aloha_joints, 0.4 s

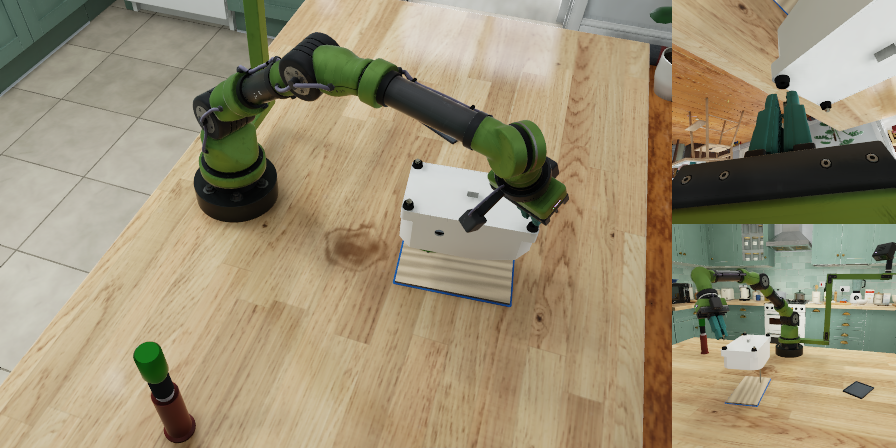R joints 26 45 10 48 -6 98 -111, 568 -100 244, 25 45 -85, -87 50 1, 8. Camera 497 -789 904, -22 63 -74, 94 34 0
[0.449, 0.786, 0.182, 0.835, -0.111, 1.717, -1.940, 0.09]

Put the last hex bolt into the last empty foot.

[0.456, 0.781, 0.187, 0.891, -0.085, 1.658, -1.936, 0.06]
